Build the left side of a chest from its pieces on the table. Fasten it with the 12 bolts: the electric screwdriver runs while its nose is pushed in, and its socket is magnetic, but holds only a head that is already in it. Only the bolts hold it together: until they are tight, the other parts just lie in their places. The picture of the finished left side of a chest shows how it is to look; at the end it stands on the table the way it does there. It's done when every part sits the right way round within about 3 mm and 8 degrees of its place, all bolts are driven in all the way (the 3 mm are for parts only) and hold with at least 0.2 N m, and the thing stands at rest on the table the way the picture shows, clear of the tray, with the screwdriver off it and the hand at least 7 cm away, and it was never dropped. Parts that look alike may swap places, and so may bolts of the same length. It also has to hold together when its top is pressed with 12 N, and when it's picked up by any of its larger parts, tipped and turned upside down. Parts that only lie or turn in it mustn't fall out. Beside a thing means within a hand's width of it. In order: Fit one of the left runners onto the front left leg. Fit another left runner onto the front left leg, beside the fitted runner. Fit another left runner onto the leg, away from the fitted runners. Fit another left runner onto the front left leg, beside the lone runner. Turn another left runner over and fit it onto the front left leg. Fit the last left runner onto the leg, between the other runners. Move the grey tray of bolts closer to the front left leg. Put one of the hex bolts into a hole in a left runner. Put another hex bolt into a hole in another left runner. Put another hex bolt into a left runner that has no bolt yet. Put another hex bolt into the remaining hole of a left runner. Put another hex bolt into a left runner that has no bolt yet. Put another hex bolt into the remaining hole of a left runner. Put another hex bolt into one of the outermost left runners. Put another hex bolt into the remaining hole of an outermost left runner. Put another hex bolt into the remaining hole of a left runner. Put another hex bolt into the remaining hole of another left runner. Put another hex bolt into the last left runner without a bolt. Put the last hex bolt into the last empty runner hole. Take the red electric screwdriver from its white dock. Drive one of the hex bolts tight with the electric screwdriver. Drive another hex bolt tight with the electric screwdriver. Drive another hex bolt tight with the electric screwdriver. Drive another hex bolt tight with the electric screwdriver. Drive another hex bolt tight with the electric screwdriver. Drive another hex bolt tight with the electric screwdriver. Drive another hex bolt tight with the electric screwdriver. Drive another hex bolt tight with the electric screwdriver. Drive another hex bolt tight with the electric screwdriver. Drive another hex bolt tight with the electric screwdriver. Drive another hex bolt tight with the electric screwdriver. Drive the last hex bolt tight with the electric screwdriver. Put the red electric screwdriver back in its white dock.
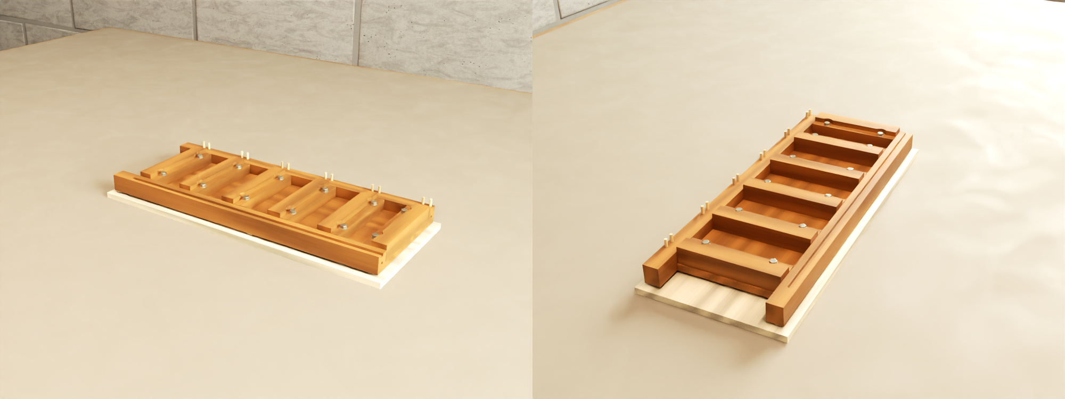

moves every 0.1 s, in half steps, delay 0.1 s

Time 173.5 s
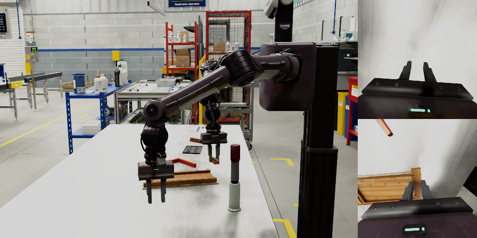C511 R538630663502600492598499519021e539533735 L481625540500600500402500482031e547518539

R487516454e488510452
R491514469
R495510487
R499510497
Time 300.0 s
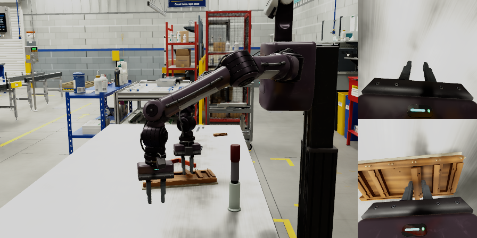C511 R508638644502599490598500518021e537544715 L481625539500600500402500482031e547518539

R502502505505500503500
R503504504508500502500
R503504504510500503500
R501506503508500502500
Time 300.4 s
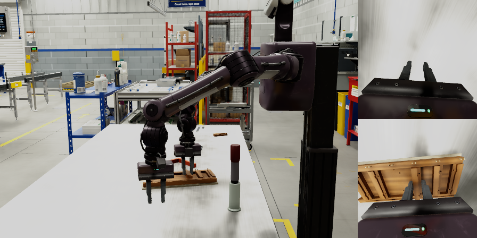C511 R508638645501600495598500518021e537544712 L481625539500600500402500482031e547518539

R501506503506500501500
R503506504
R504506502
R504506502
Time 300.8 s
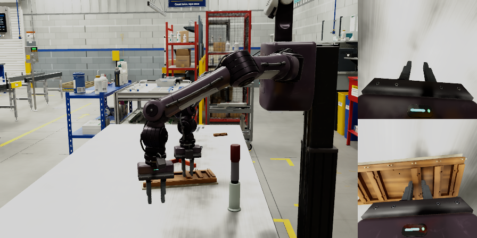C511 R508640645500600498598500518021e536544709 L481625539500600500402500482031e547518539

R504506502
hold
R502502501
hold
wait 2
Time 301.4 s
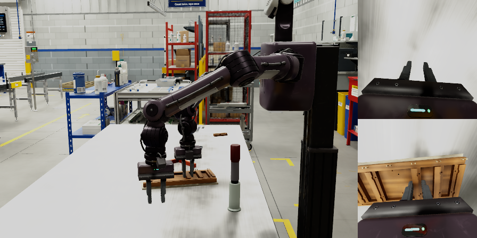C511 R508641645501600499598500518021e537545708 L481624539500600500402500482031e547518539

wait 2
R502502501499500502514
R502500501499500502510
R501498503
hold
R502498501
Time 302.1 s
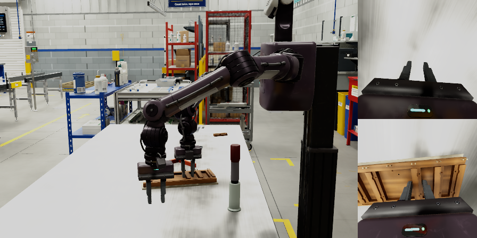C511 R508641645500600499598500518031e537545709 L481625539500600500402500482031e547518539

hold
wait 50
R502492501
R502482501
R503470504
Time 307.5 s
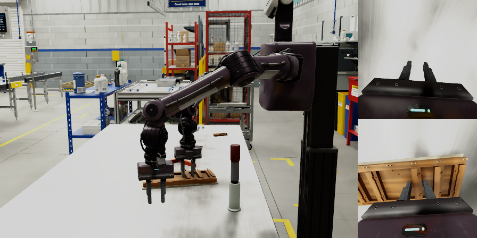C511 R508640645500600498598500518031e536545709 L481625539500600500402500482031e547518539

R503460504
R503454504e491470500
R503452504e489458499
R503460504
